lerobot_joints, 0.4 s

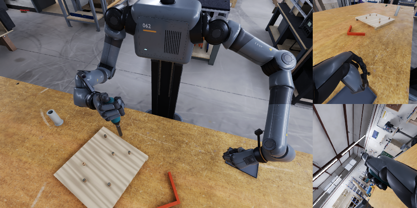R joints 8 20 -5 122 106 -48 33, 495 -19 1189, -32 92 24, 94 28 17, 0, tips 69 94 79, 24 40 80, 6 36 75, -12 29 66. L joints 11 76 -34 84 117 -67 -39, 393 416 810, -52 -25 -82, -71 65 26, 0, tips 17 -39 107, 24 -53 109, 6 -44 69, -13 -41 62. Torso joints 706. Base. Camera 780 136 1542, -63 -15 -76, -25 97 2
{"right_j1.pos": 8.2, "right_j2.pos": 19.7, "right_j3.pos": -5.4, "right_j4.pos": 121.9, "right_j5.pos": 106.2, "right_j6.pos": -47.9, "right_j7.pos": 33.1, "right_grip.pos": 0, "right_thumb_x.pos": 68.8, "right_thumb_y.pos": 93.6, "right_thumb_z.pos": 79.1, "right_index_x.pos": 24.1, "right_index_y.pos": 39.8, "right_index_z.pos": 79.9, "right_middle_x.pos": 5.6, "right_middle_y.pos": 35.8, "right_middle_z.pos": 74.8, "right_ring_x.pos": -12.1, "right_ring_y.pos": 29.0, "right_ring_z.pos": 66.0, "left_j1.pos": 10.8, "left_j2.pos": 75.8, "left_j3.pos": -34.4, "left_j4.pos": 84.3, "left_j5.pos": 117.3, "left_j6.pos": -66.7, "left_j7.pos": -38.8, "left_grip.pos": 0, "left_thumb_x.pos": 17.1, "left_thumb_y.pos": -39.1, "left_thumb_z.pos": 107.0, "left_index_x.pos": 24.4, "left_index_y.pos": -52.8, "left_index_z.pos": 108.9, "left_middle_x.pos": 5.6, "left_middle_y.pos": -44.1, "left_middle_z.pos": 69.1, "left_ring_x.pos": -13.3, "left_ring_y.pos": -41.2, "left_ring_z.pos": 61.8, "t1.pos": 705.7, "forward.pos": 0.0, "left.pos": 0.0, "turn_left.pos": 0.0}

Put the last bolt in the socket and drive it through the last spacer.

{"right_j1.pos": 12.8, "right_j2.pos": 19.7, "right_j3.pos": -9.9, "right_j4.pos": 122.4, "right_j5.pos": 99.5, "right_j6.pos": -42.0, "right_j7.pos": 39.2, "right_grip.pos": 0, "right_thumb_x.pos": 66.3, "right_thumb_y.pos": 95.4, "right_thumb_z.pos": 79.4, "right_index_x.pos": 24.1, "right_index_y.pos": 39.9, "right_index_z.pos": 75.4, "right_middle_x.pos": 5.6, "right_middle_y.pos": 37.6, "right_middle_z.pos": 69.8, "right_ring_x.pos": -12.1, "right_ring_y.pos": 31.6, "right_ring_z.pos": 61.0, "left_j1.pos": 15.2, "left_j2.pos": 72.3, "left_j3.pos": -36.8, "left_j4.pos": 80.1, "left_j5.pos": 122.5, "left_j6.pos": -71.2, "left_j7.pos": -25.8, "left_grip.pos": 0, "left_thumb_x.pos": 17.9, "left_thumb_y.pos": -42.3, "left_thumb_z.pos": 105.5, "left_index_x.pos": 24.5, "left_index_y.pos": -48.7, "left_index_z.pos": 106.4, "left_middle_x.pos": 5.6, "left_middle_y.pos": -44.1, "left_middle_z.pos": 69.2, "left_ring_x.pos": -13.3, "left_ring_y.pos": -41.2, "left_ring_z.pos": 62.0, "t1.pos": 704.9, "forward.pos": 0.0, "left.pos": 0.0, "turn_left.pos": 0.0}
